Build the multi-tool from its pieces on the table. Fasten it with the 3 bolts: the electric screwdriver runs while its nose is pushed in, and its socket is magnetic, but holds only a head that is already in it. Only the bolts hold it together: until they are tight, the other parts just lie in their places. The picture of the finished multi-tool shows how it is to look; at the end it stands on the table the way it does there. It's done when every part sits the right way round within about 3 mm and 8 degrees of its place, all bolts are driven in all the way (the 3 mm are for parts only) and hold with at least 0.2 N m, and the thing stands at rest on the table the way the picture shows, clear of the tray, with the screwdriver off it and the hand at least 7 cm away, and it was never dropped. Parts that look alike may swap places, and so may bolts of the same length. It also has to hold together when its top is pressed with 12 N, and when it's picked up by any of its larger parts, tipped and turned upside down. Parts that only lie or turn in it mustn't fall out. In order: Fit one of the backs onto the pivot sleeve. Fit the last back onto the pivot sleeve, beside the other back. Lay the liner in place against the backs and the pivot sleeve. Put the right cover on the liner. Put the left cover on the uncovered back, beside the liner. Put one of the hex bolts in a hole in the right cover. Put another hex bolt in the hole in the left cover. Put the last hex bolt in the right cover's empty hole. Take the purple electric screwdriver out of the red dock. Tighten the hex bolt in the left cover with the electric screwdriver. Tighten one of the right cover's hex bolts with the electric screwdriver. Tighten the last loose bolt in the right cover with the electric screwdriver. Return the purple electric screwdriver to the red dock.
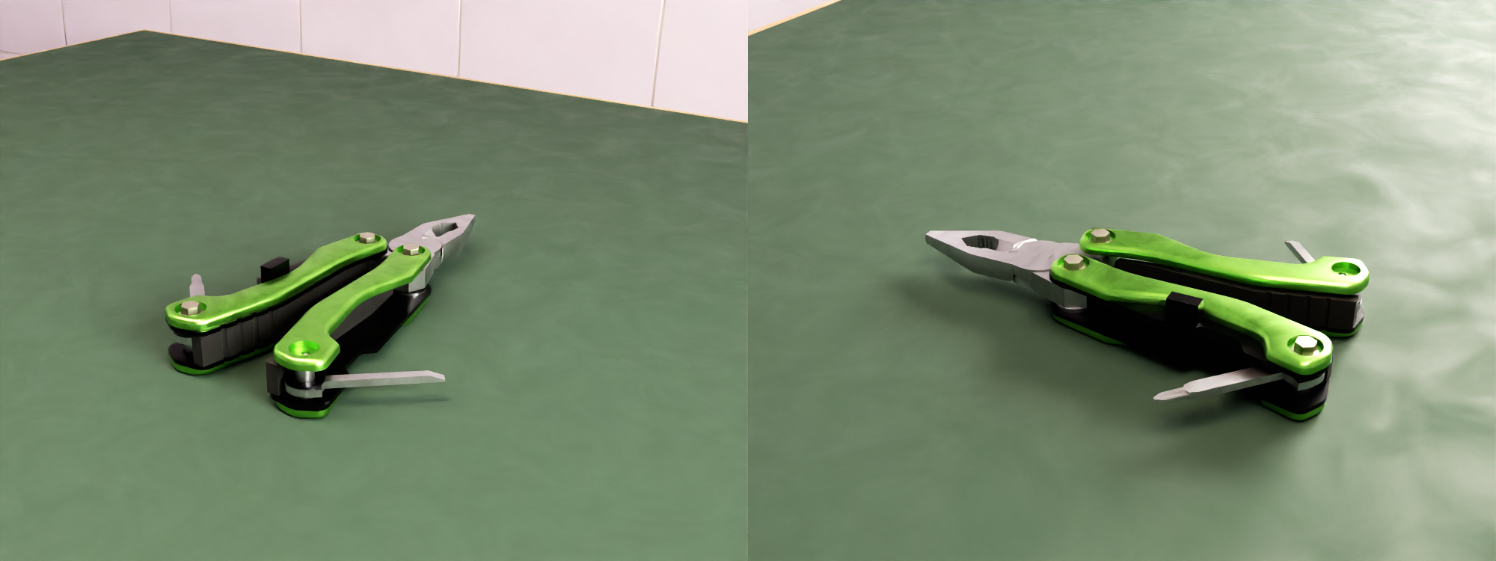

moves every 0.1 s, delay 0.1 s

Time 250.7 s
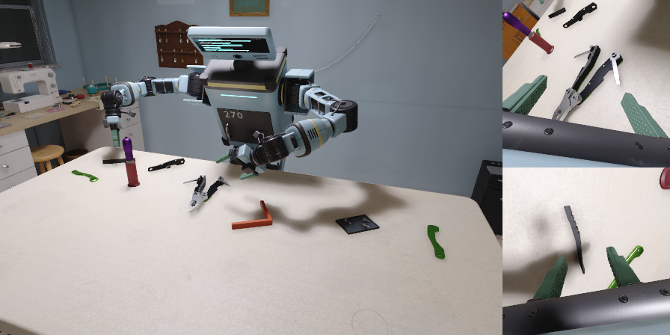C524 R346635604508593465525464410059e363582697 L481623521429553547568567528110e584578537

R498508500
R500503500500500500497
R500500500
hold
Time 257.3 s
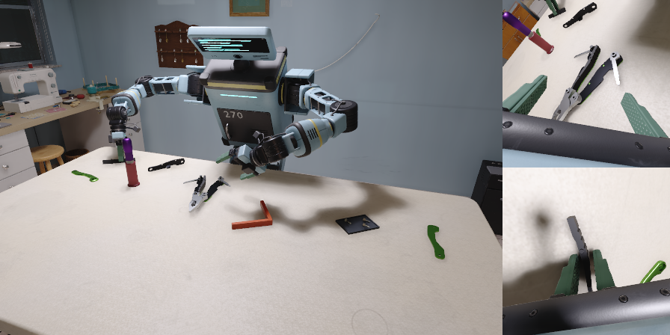C524 R351649601507594466525465410021e361580693 L481623521429553547568567528110e584578537

hold
R500500500500500500479
hold
hold
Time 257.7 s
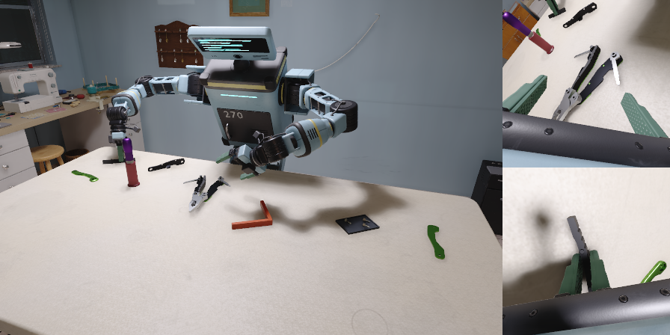C524 R351649601507594466525465410010e361580693 L482623521429553547568567528110e584578537

hold
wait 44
R500500500
R500493500
R500484500
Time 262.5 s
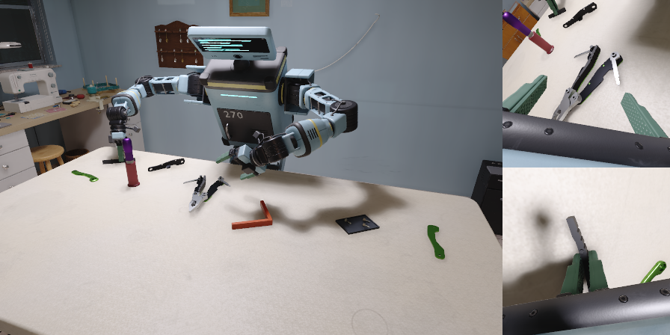C524 R351649601507594466525466410010e361580694 L481623521429553547568567528110e584578537

R502469499
R506457498
R517453493497496496500e501503502
R528455489495492490500
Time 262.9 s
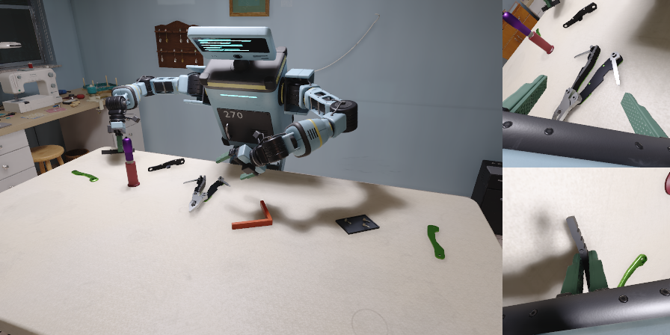C524 R354632600509593465527463411010e362580695 L481623521429553547568567528110e584579537

R537458486493489487500
R542461484492489487500
R544463484491489487500
R544463484491489487500
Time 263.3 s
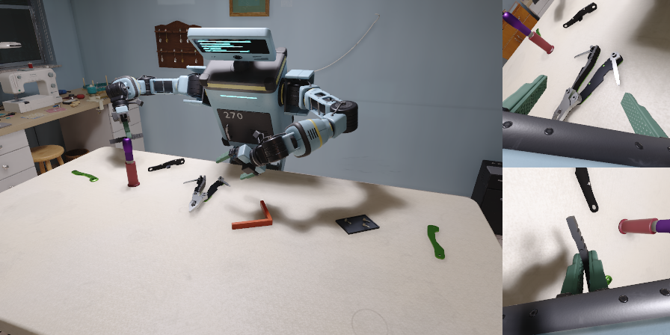C524 R371615593532585458532448421010e361579693 L482623521429553547568567528110e584579537

R543463484490490487500
R543464484490490487500
R544464484490490487500
R544463484489490487500
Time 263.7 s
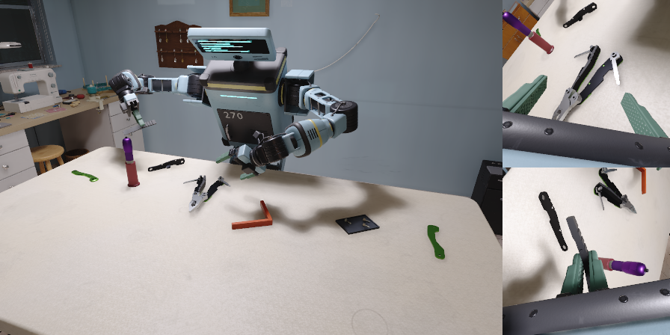C524 R390599586554570453532432434010e358577688 L481623521429553547568567528110e584579537

R545466483488490487500
R546469481488491487500 L500499500500499500496
R546474476488491487500 L501494500499500501500
R547478472488491486500e492482469 L503485499497500504487
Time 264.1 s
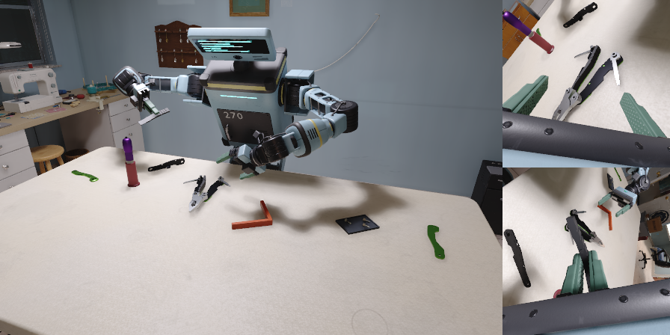C524 R410586578572550452526416452010e355573679 L482622521429553546568568528106e584578537

R547484470488492486500 L505471499495500508500
R546488468487493487500e494483458 L507458500493501512488
R545494468487494487500 L509454502492501513500
R545495467487494487500e499496447 L508448501491500514489
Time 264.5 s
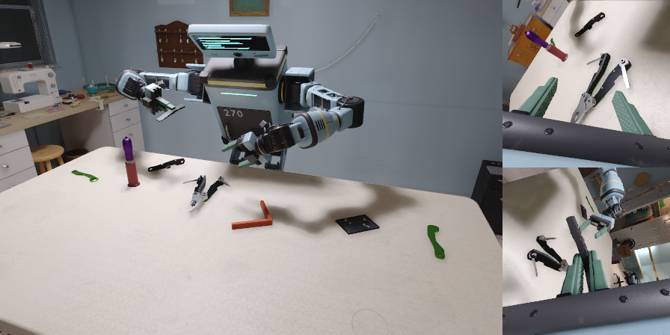C524 R430580565585526454513405471010e352566661 L484606521421545542556580520081e592574541

R543497467488494487500 L508450501491500514500
R542495466487495488500 L507446500490499515485
R542497467487496487500 L503449502490499515500
R544497467487496487500e516539443 L497450503489498515500
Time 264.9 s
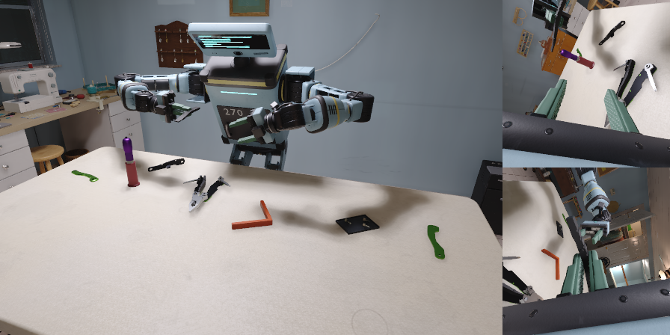C524 R449578551591502460497401489010e355573637 L487583521412533535537592508055e599571545

R542497467488496487500 L482468508492499511500e498497498
R540497467488496487500 L467488514
R532496474490498489500 L466500514
R523500483493499492500 L476506510
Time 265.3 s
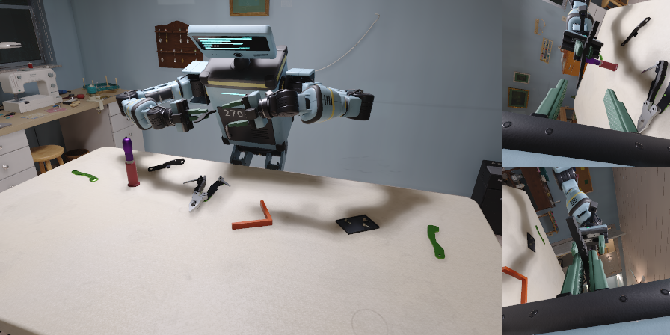C524 R465577538592479467480402505010e365590616 L476576526409526532528596502055e595570542

R512499492 L488504504
R504500497499500499500
R500500499
R500501500
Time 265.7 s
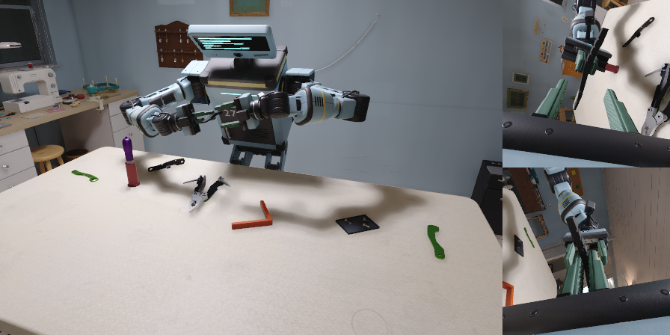C524 R468576536591475468476403508010e368594612 L473577527409526532528596502055e593571541

hold
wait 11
L500500501
hold
hold
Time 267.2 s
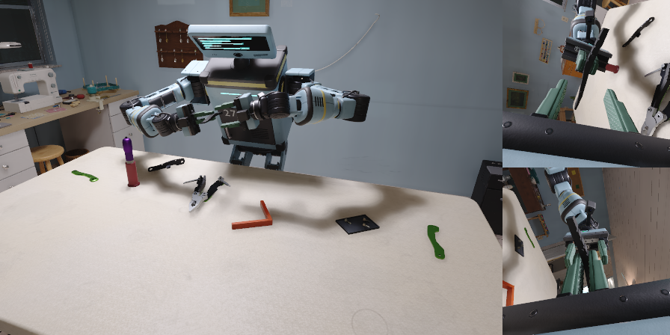C524 R468577536591475468477403508010e368594612 L473577527409526532528596502055e593571541

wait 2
L500500500500500500490
L495501501
L490502503499500500476
L485503504
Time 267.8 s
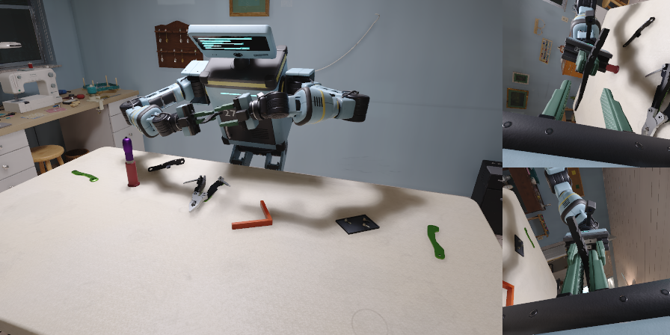C524 R468577536591475468477403508010e368594612 L471577528409526532528596501031e592571540

L483503505500500501490
L484503505
L487502504
L493501502
